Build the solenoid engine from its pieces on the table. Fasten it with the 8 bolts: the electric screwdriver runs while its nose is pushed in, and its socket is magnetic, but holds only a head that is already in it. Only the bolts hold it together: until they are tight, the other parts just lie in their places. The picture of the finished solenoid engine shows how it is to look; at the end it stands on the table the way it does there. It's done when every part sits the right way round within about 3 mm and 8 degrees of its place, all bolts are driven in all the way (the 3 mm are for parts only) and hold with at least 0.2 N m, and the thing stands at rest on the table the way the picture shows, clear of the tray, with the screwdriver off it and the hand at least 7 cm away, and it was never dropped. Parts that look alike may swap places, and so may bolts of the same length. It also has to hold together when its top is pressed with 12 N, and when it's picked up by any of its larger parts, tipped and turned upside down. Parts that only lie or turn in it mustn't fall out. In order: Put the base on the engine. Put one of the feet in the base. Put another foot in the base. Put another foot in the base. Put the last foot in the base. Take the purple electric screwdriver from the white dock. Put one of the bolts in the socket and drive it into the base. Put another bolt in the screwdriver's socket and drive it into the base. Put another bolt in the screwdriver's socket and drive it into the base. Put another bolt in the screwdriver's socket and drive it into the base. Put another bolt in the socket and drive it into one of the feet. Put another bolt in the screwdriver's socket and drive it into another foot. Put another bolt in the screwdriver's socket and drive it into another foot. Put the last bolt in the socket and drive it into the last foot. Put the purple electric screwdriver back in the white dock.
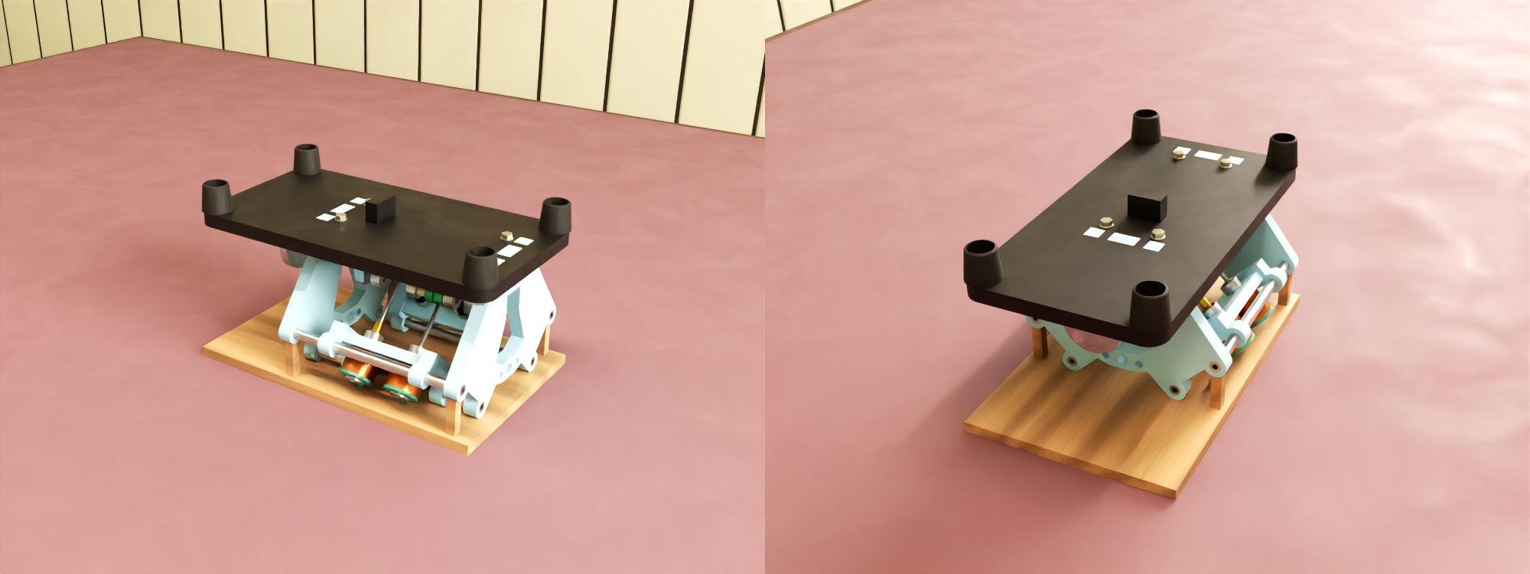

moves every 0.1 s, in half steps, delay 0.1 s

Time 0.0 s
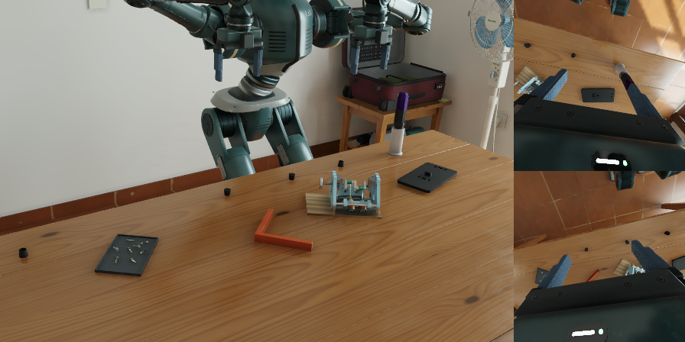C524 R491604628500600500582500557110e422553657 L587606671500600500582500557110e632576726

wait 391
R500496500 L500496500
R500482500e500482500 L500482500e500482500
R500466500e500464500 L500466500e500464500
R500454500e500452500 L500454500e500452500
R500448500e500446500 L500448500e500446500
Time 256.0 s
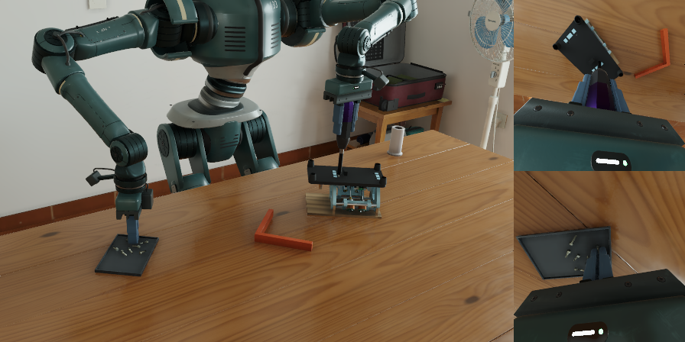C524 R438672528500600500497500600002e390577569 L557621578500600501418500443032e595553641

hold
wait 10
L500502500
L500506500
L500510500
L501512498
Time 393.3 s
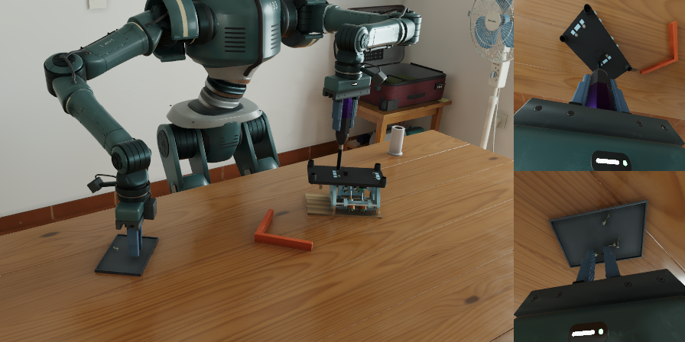C524 R442670511500600501499499600017e397590566 L558621585500600500418500443032e602569646

R494506490498484499500
R497510494498492499500
R497512496
R501508498500500500515
R502504501500500500506
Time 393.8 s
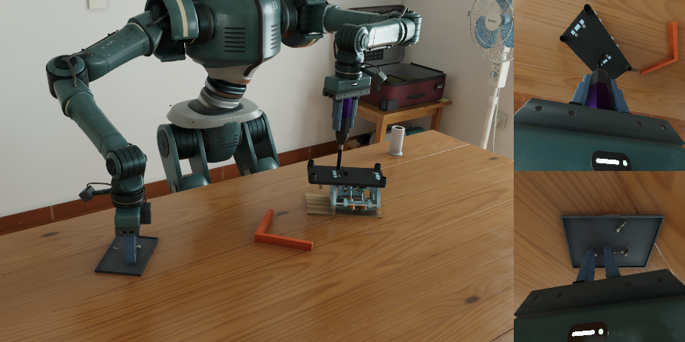C524 R440672509500600500487500599017e398591565 L557621585500600500418500443032e602569646

hold
hold
hold
R500496500
R499492502502498501486
R499486502500492500500
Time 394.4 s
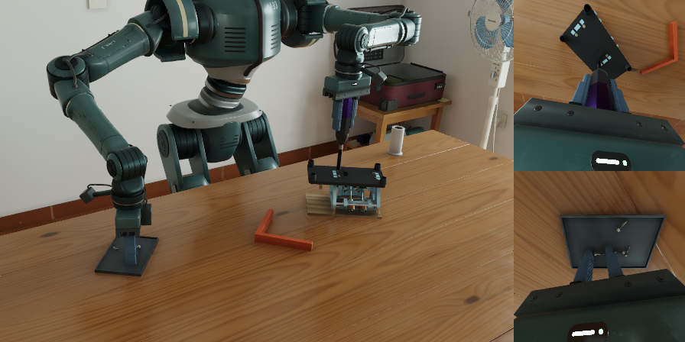C524 R441672509500600500487500599023e398591565 L557621585500600500418500443032e602569646

R500484500500486500500
R500486500500476500500
R501492503500468500500
R501494503500464500500
R501494503500464500500
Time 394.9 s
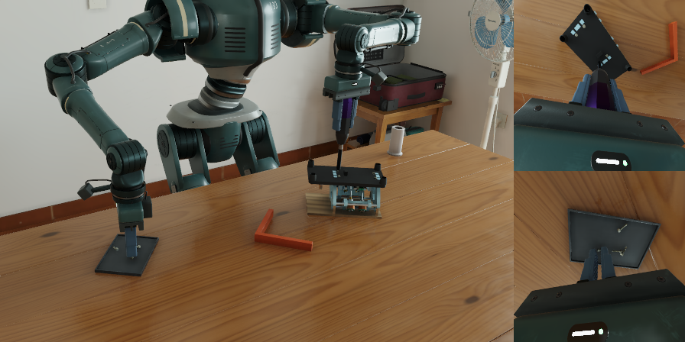C524 R441669510500600501466499594008e397590566 L557621585500600500418500443032e602569646

R501494503500464500500
R501494503500464500500
R499496502500464500500
R500498500500464500500
R502496501500464500500
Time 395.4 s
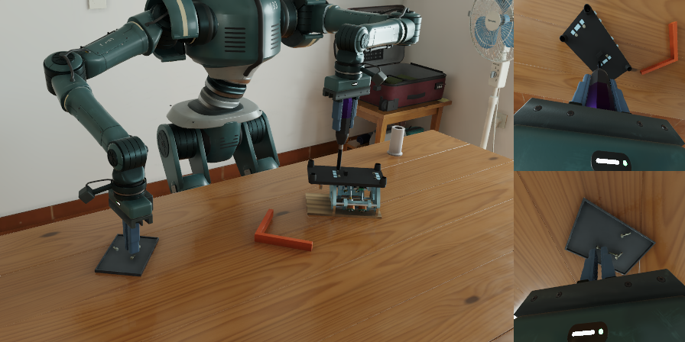C524 R441667510500600501436499577008e396589566 L557621585500600500418500443032e602569646

R503496502500464500500
R501496503500464500500
R499496502500464500500
R499496502500464500500
R501496503500464500500
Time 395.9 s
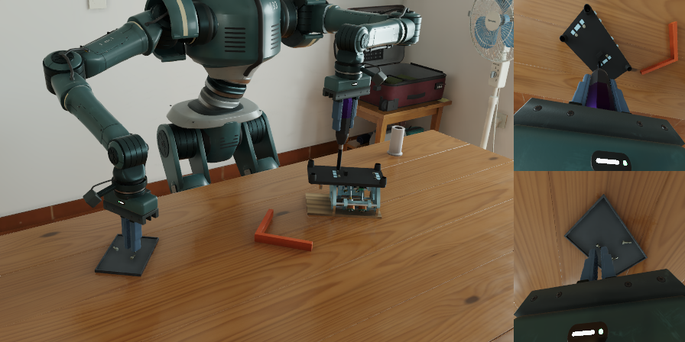C524 R441666511500600501413499550008e396588566 L557621585500600500418500443032e602569646

R501494503500464500500
R501494503500466500500
R501496503500474500500
R501500503500482500500
R500500500500490500500
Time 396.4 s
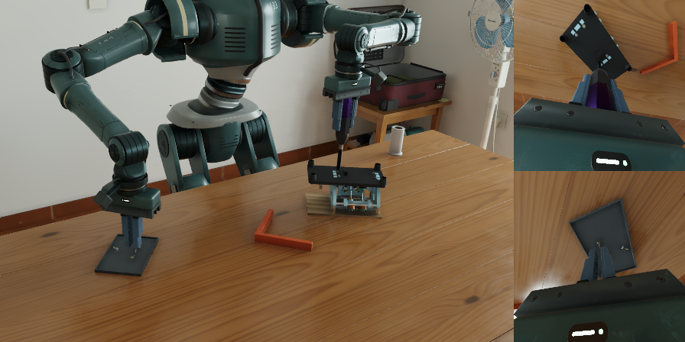C524 R441665511500600501402499522008e396588566 L557621585500600500418500443032e602569646

hold
R500500500
hold
hold
hold
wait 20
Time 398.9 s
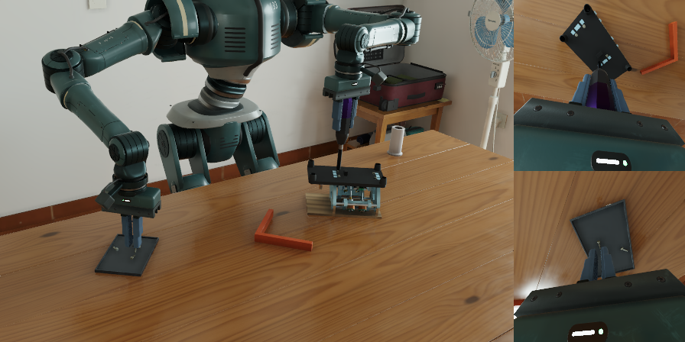C524 R441665511500600501402499519008e396588566 L557621585500600500418500443032e602569646

hold
hold
hold
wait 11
R499504502
R499510502
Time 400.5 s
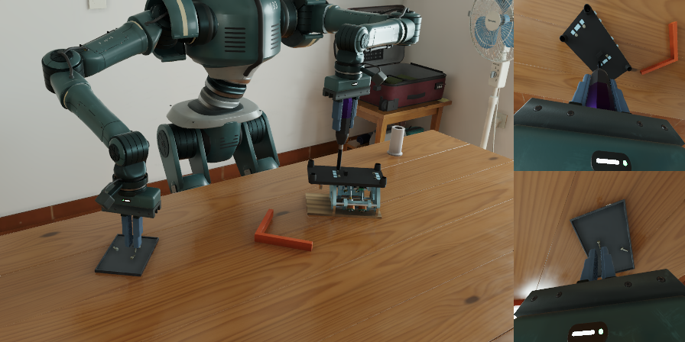C524 R441665511500600501402499519008e396588566 L558621585500600500418500443032e602569646

R498518503500502500500
R500524504
R500524504
R501520503
R502514501
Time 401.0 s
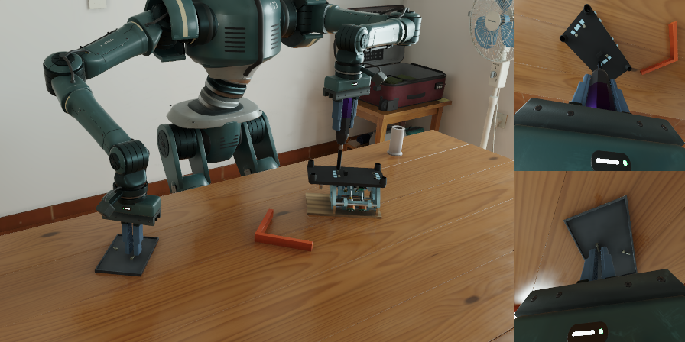C524 R441671512499600501402499520008e396589566 L557621585500600500418500443032e602569646

R503508499
R501504498
R500502500
hold
R500500500500502500492
hold
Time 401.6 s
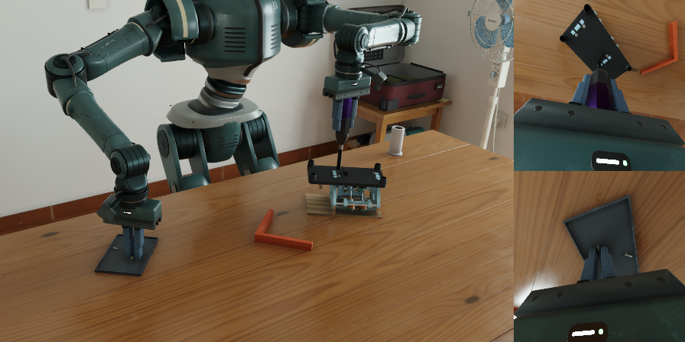C524 R441672512500600501402499520008e397590566 L557621585500600500418500443032e602569646

R500500500500500500500
hold
hold
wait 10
L500504500
L500508500
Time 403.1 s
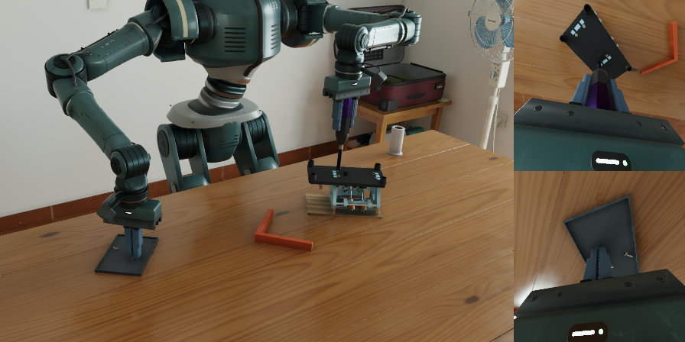C524 R441672512500600501402499520002e397590566 L557621585500600500418500443032e602569646

L500512500
L500512500
hold
hold
hold
